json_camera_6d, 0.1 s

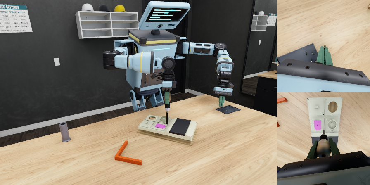R 162 45 920, 4 95 30, 26 -30 92, 34. L 579 88 1153, -13 99 -1, -98 -13 16, 2. Base. Camera 1294, -5 -95 -31
{"right": {"position": [0.162, 0.045, 0.920], "rotation": [-0.965, -0.040, 0.260, 0.259, -0.301, 0.918], "gripper": 0.034}, "left": {"position": [0.579, 0.088, 1.153], "rotation": [-0.159, -0.035, -0.987, -0.978, -0.129, 0.162], "gripper": 0.002}, "base": [0.000, 0.000, 0.000]}

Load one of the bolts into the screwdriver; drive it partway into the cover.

{"right": {"position": [0.162, 0.049, 0.921], "rotation": [-0.965, -0.039, 0.260, 0.259, -0.303, 0.917], "gripper": 0.000}, "left": {"position": [0.548, 0.084, 1.139], "rotation": [-0.204, -0.171, -0.964, -0.955, -0.183, 0.234], "gripper": 0.000}, "base": [0.000, 0.000, 0.000]}
